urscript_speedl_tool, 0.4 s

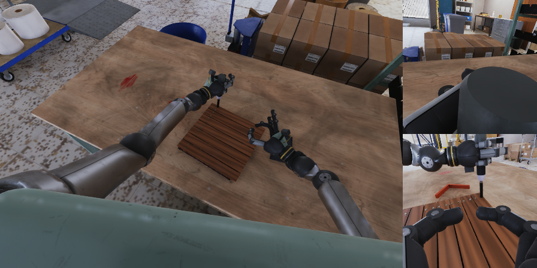R 213 612 407, -64 3 76, 76 1 64, 14, tips 0 -17 129, 23 103 129, 0 15 130, -23 103 129. L 136 578 671, 74 -2 68, 68 -3 -74, 0, tips 0 -1 138, 23 31 52, 0 17 77, -23 34 48. Base. Camera 770, 0 86 52, 100 0 0

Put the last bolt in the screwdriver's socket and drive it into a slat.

speedl(in_tool([0.000, 0.000, 0.000, 0.00, 0.00, 0.00]), a=5) # right
rq_move(226) # right
set_thumb([0.000, 0.000, 0.000]) # right
set_index([0.000, 0.000, 0.000]) # right
set_middle([0.000, 0.000, 0.000]) # right
set_ring([0.000, 0.000, 0.000]) # right
speedl(in_tool([0.000, -0.001, -0.001, 0.00, 0.00, 0.00]), a=5) # left
rq_move(255) # left
set_thumb([0.000, 0.019, 0.010]) # left
set_index([0.000, 0.000, 0.000]) # left
set_middle([0.000, 0.000, 0.000]) # left
set_ring([0.000, 0.000, 0.000]) # left
set_base([0.000, 0.000, 0.000])
